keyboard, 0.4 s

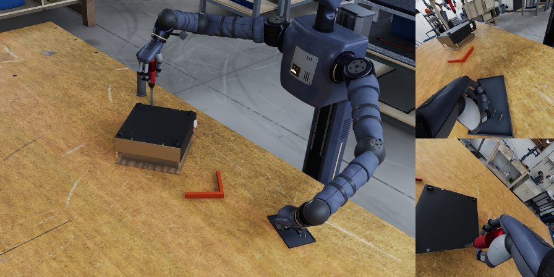R -152 906 1783, 5 100 7, -68 9 -72, 32, tips 16 23 124, 24 70 125, 6 70 124, -10 42 57, -21 41 52. L 341 1136 1231, 20 96 19, 69 0 -73, 0, tips 18 -39 106, 21 -51 108, 6 -45 63, -10 -43 56, -22 -42 51. Base. Camera 1152, 4 55 84, 100 -6 0

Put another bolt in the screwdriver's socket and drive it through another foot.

R> x23 thumb 2 20 -5 index -1 -6 -2 middle 0 -7 -3 ring 0 0 -4 little 0 0 -3 L> index 0 -1 0
